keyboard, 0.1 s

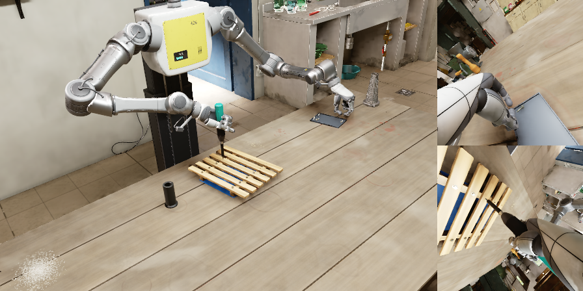R 5 683 1300, 86 26 -44, 28 49 83, 0, tips 25 83 120, 25 78 91, 6 49 78, -12 46 76. L 532 839 1675, 1 100 0, -79 0 61, 0, tips 18 -39 122, 19 -62 124, 7 -47 80, -11 -43 71. Base. Camera 876, -4 50 87, 100 7 0

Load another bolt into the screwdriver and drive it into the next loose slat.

R> f1
